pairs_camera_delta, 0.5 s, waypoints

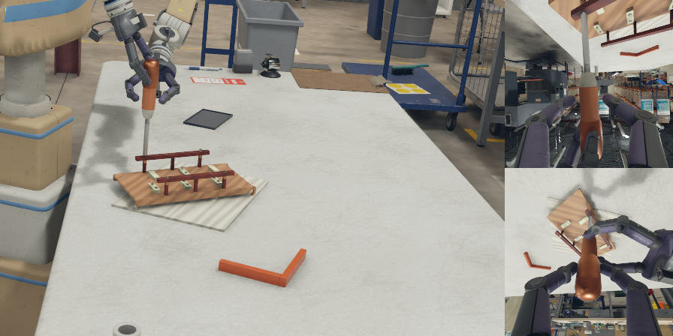R -225 -199 1803, 36 89 27, 14 -34 93, 29, tips 0 -23 145, 0 22 145. L -228 -155 1827, -4 63 -78, 100 9 2, 42, tips 0 29 146, 0 -29 146. Base. Camera 739, 9 -93 -36

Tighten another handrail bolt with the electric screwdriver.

R: position x=+0 y=+0 z=+0 rotation rx=-0.1 ry=+0.0 rz=+0.0 grip=-15 thumb thumb_x=+0 thumb_y=+23 thumb_z=-10 index index_x=+0 index_y=-32 index_z=-16 | L: position x=+0 y=+0 z=+0 grip=-16 thumb thumb_x=+0 thumb_y=-9 thumb_z=-1 index index_x=+0 index_y=+13 index_z=-2 | base forward=+0 left=+0 turn_left=+0.0
